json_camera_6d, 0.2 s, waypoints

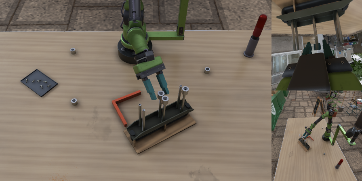R 83 11 974, 38 92 7, 87 -38 30, 40. Camera 956, -2 -63 -78
{"arm": {"position": [0.083, 0.011, 0.974], "rotation": [-0.302, 0.055, 0.952, 0.874, -0.382, 0.300], "gripper": 0.040}}

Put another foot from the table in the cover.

{"arm": {"position": [0.081, 0.005, 0.970], "rotation": [-0.302, 0.055, 0.952, 0.874, -0.382, 0.300], "gripper": 0.040}}
